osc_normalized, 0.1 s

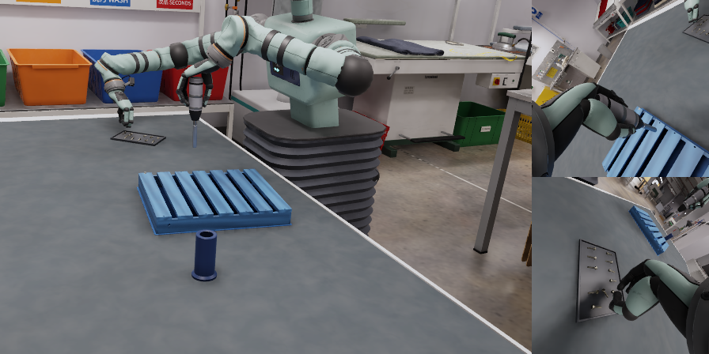R 551 -217 33, 0 0 -100, -16 99 0, 0, tips 15 31 91, 15 48 92, 5 36 63. L 503 247 228, 0 1 -100, -90 43 0, 26, tips 12 -18 105, 20 -56 105, 5 -56 105. Base. Camera 1025 1567 567, -46 -82 -35, -88 46 9

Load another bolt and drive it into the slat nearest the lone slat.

[-0.007, -0.002, -0.048, 0.000, 0.000, 0.000, 1.00, 0.000, 0.000, 0.000, 0.000, 0.000, 0.000, 0.000, 0.000, 0.000, 0.000, 0.000, 0.000, 0.000, 0.000, 0.000, 0.73, 0.000, 0.000, 0.000, 0.000, 0.000, 0.000, 0.000, 0.000, 0.000, 0.000, 0.000, 0.000]
